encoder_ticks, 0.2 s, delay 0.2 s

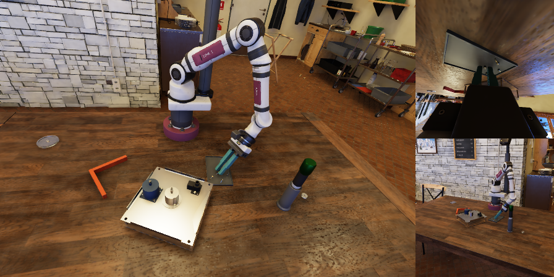R joints -49 47 116 -62 55 -36, 283 128 781, 22 -56 -80, 93 36 0, 12. Camera 755 -66 1329, -75 20 -62, 17 98 11
1492,2580,3367,1347,2677,1641,12

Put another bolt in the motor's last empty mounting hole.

1347,2711,3245,1242,2950,1624,12
